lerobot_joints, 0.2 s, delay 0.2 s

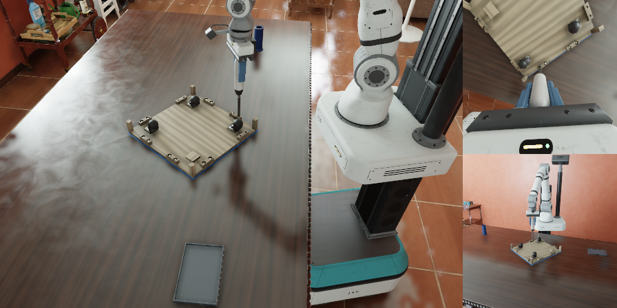R joints 23 10 127 0 43 -31, 417 -148 185, 0 0 -100, 15 -99 0, 30. Torso joints 455. Base. Camera 612 829 776, -13 -72 -68, -99 17 0
{"j1.pos": 22.6, "j2.pos": 9.9, "j3.pos": 127.0, "j4.pos": 0.2, "j5.pos": 43.2, "j6.pos": -31.4, "grip.pos": 27, "t1.pos": 455.0, "forward.pos": 0.0, "left.pos": 0.0, "turn_left.pos": 0.0}

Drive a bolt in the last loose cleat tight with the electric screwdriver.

{"j1.pos": 22.5, "j2.pos": 10.7, "j3.pos": 127.2, "j4.pos": 0.2, "j5.pos": 42.3, "j6.pos": -31.3, "grip.pos": 0, "t1.pos": 455.0, "forward.pos": 0.0, "left.pos": 0.0, "turn_left.pos": 0.0}
